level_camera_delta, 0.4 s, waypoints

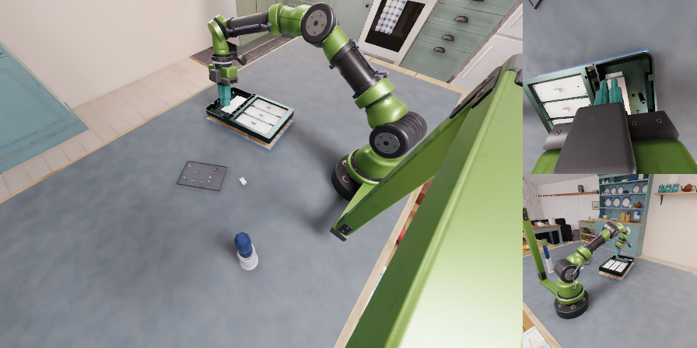R -138 445 618, -5 96 -28, -81 13 58, 6. Camera 533, 0 84 55, 100 0 0

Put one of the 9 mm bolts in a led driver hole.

R490516476519490474494
